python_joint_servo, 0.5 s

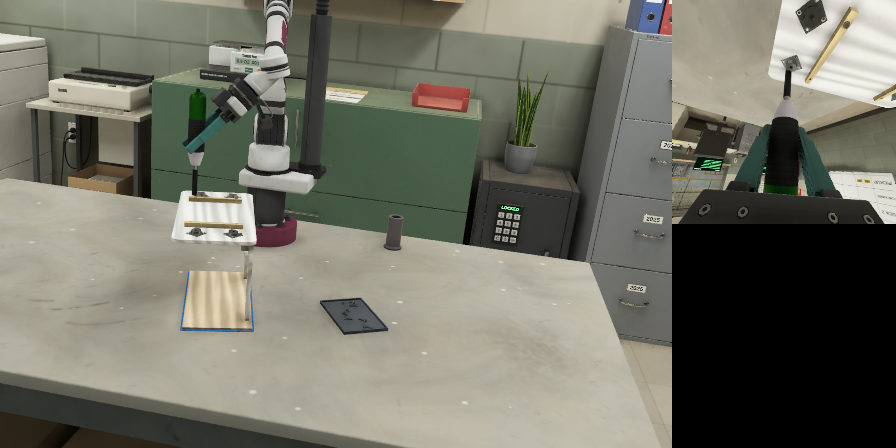R joints -15 -7 127 -72 69 84, 329 -85 303, 36 -62 -70, 86 51 -1, 35. Camera 1778 473 669, -94 -15 -32, -19 98 9
arm.servo_j([-0.258, -0.117, 2.225, -1.257, 1.199, 1.475])
arm.gripper.move(0.035)

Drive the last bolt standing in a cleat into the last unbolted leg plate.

arm.servo_j([-0.255, -0.129, 2.197, -1.247, 1.227, 1.431])
arm.gripper.move(0.026)
